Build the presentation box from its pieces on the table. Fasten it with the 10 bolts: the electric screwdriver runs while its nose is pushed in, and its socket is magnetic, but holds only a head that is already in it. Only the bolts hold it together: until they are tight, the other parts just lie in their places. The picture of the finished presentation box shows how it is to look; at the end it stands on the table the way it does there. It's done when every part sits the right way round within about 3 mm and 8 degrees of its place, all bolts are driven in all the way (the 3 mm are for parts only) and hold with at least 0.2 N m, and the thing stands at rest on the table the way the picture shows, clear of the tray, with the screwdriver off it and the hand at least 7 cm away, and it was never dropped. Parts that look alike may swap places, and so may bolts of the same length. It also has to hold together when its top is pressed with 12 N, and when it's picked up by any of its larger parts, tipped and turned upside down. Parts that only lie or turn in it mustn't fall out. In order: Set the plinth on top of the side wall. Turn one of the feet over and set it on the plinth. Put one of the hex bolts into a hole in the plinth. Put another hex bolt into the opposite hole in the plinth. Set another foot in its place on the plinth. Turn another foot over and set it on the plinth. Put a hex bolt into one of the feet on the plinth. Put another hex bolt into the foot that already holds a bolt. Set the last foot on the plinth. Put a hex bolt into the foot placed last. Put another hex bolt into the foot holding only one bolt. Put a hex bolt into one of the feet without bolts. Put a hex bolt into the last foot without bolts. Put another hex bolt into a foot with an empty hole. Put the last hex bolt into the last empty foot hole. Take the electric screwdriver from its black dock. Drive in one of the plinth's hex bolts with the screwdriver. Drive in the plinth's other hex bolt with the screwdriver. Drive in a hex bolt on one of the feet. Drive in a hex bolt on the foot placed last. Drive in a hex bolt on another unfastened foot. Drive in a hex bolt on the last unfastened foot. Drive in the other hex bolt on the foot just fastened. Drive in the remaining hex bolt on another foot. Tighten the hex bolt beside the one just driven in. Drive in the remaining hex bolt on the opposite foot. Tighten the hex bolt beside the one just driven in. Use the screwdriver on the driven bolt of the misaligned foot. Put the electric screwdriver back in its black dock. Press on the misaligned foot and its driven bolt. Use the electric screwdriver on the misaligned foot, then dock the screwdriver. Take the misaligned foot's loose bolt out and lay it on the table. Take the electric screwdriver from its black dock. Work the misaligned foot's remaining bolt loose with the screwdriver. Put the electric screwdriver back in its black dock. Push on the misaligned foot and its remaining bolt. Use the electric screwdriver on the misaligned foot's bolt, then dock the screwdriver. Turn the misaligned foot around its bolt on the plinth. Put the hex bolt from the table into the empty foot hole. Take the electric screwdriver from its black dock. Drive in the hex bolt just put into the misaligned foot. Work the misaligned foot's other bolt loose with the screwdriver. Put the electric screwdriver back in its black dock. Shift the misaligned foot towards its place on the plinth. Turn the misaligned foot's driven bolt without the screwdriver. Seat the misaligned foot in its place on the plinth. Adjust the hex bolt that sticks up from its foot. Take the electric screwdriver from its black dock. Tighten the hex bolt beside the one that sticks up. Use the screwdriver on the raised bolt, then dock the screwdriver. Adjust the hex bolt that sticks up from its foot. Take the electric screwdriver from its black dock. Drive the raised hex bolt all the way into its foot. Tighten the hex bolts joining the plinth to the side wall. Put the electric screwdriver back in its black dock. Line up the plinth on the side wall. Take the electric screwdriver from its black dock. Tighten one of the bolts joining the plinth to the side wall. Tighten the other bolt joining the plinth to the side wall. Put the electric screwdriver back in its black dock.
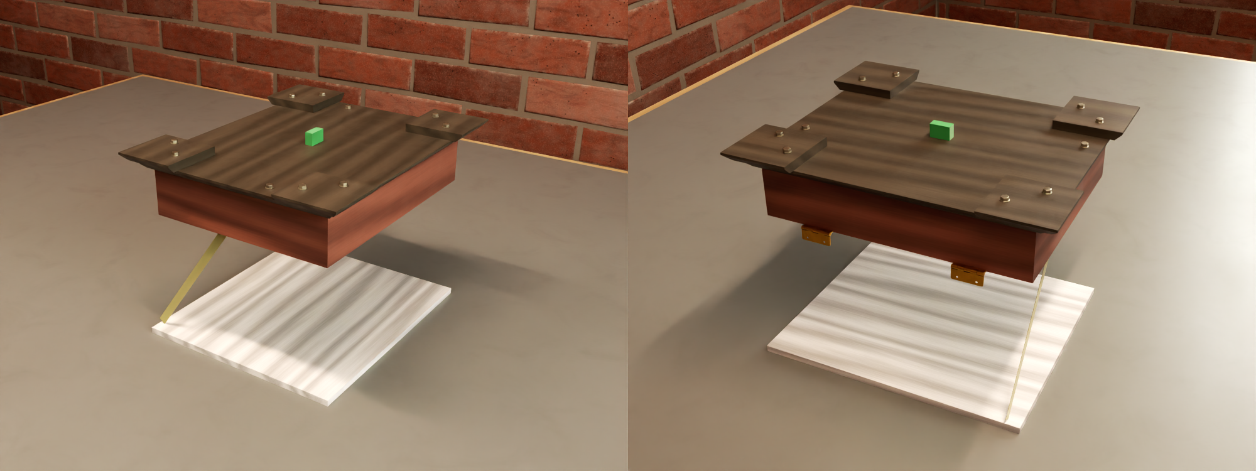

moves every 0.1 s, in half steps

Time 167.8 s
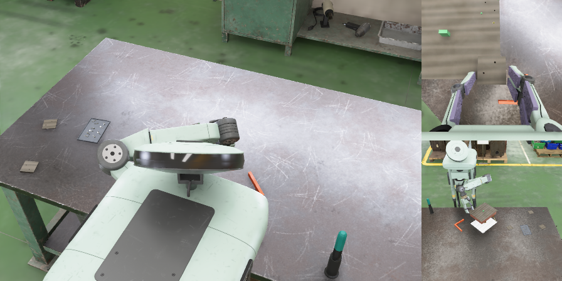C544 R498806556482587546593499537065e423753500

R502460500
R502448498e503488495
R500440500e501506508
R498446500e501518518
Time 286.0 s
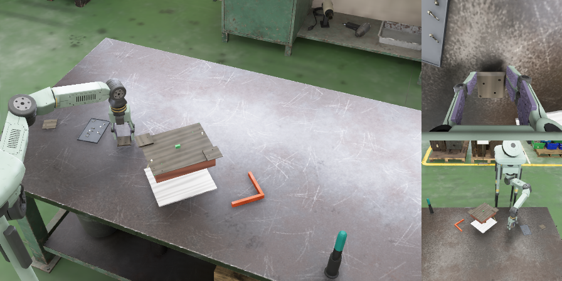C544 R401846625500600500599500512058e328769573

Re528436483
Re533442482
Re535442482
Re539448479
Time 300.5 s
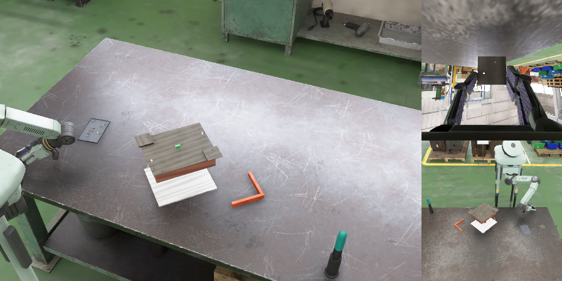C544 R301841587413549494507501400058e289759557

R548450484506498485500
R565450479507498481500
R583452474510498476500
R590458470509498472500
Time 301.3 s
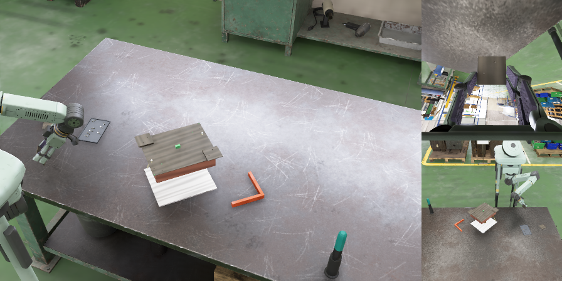C544 R333822576435576500511510401058e291746552

R594456470509498470500
R594456470509498470500e507504507
R594458468509496470500e508524521
R594460468507496470500
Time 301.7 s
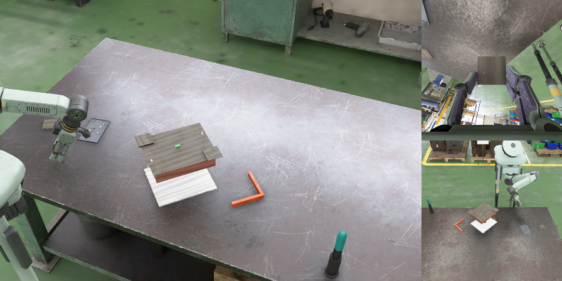C544 R349814570450586505514513402058e293746553

R596460469507496468500
R596460469507496468500
R596458469507496470500e530494511
R596456469507496470500e535518528
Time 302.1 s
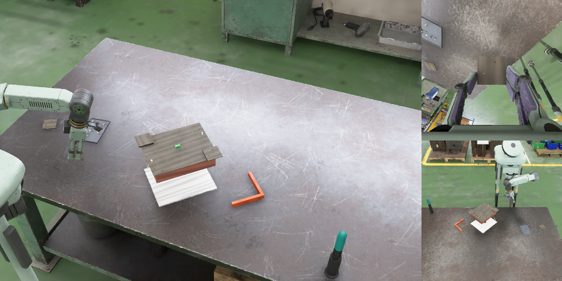C544 R371805563471595509521515403058e299745555

R596456469505496469500
R596456469505496469500e538506522
R594456470505496469500
R596458469505496469500e547516526
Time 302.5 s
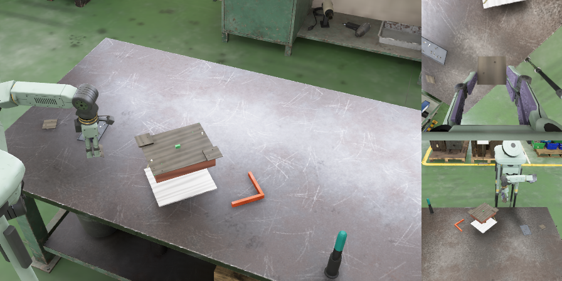C544 R391795556492599512527514405058e307746560

R594466468505496469500e549522528
R596480467505496469500
R598490467505496469500e555528527
R600502467502496467500e560536530
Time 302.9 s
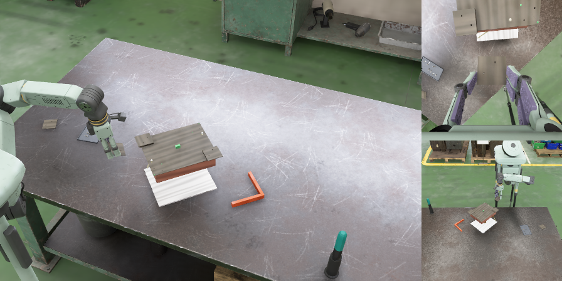C544 R410790549512598515532511406058e318750565

R604514468502496467500
R600520469503496469500e558530518
R598524467503496469500e565550523
R589530473501498471500
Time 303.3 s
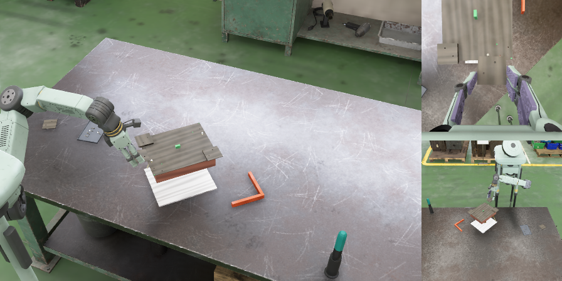C544 R431794542532593517537504407058e331757569

R571534478502498477500
R548536484501498484500
R527534491502500489500
R512530498
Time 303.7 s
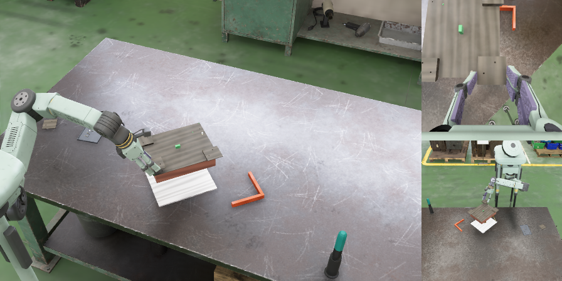C544 R442800538543588518538500408058e338761571

R502520500500500498500
R500510500
hold
hold
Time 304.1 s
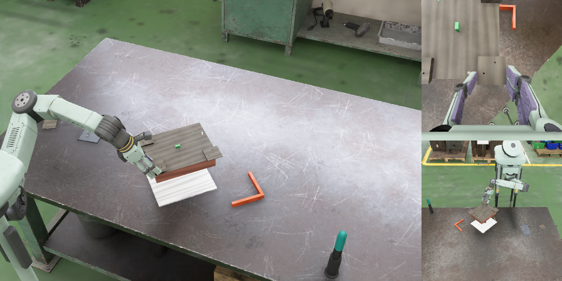C544 R443803538544588518538500408058e337763571

hold
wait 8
R500502500
R500504500
R500506500502500500500
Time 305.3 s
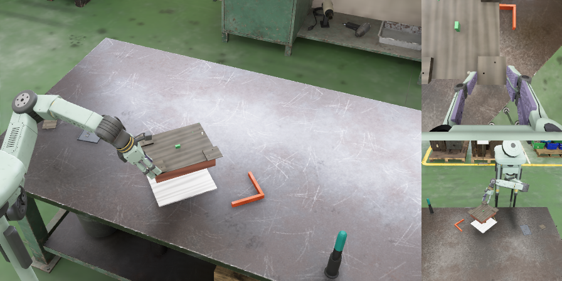C544 R442804538544588518538500408058e338763571

R500510500
R500512500502500498500
R500510500502500498500
R500508502
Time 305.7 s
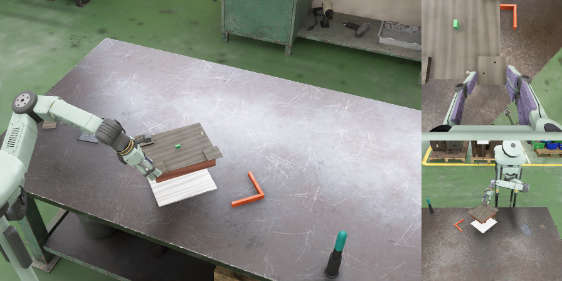C544 R442806538545587519538501408058e337763571

hold
R500504500
R500504500
hold
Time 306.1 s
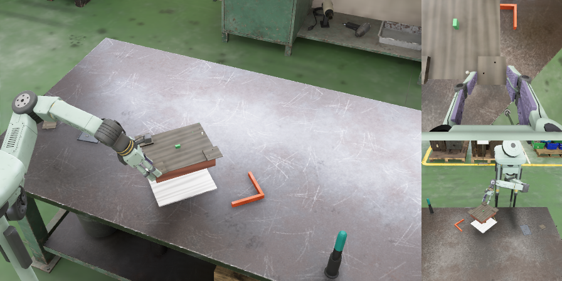C544 R442806538545587519538501408058e337764572

hold
hold
hold
hold
R500504500500500502514
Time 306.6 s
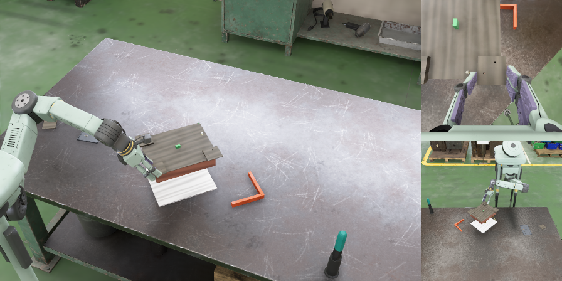C544 R442806538545587519538501408058e337764572

R500504500500500502507
hold
hold
R500498500
hold
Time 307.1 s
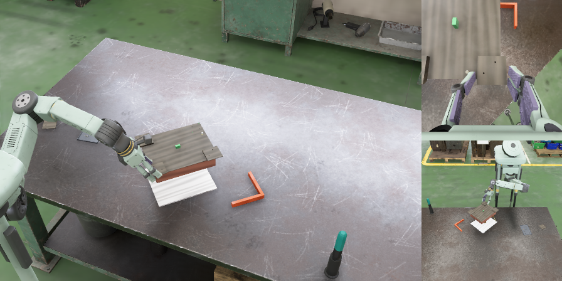C544 R442807538544587519538501408065e337764572

hold
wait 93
R500492500
R500482500
R497470507498498500500e496496501
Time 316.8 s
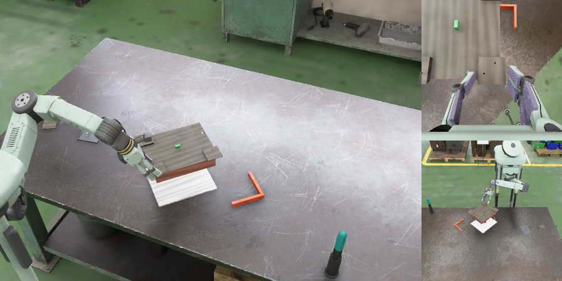C544 R442804538544587519538501408065e337763571

R491464516496494499460
R479464532492486499460
R466472549488478502460
R455482567484470503460
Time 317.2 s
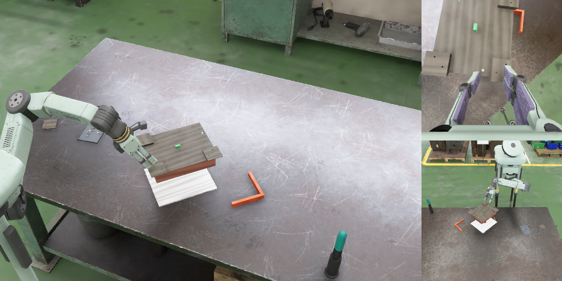C544 R438798544543589519546496412047e332762571

R445492581480464501460
R440498587478462502462
R438500590478460504500
R440500589480460503500
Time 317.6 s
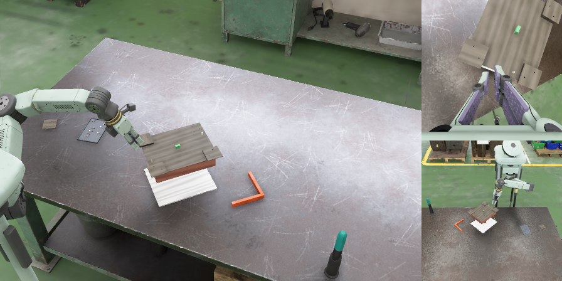C544 R425797564536592515571484431006e319766571

R438502590482458503500e452514494
R438502588483458505500
R440504585483460505500
R443512583483460505500
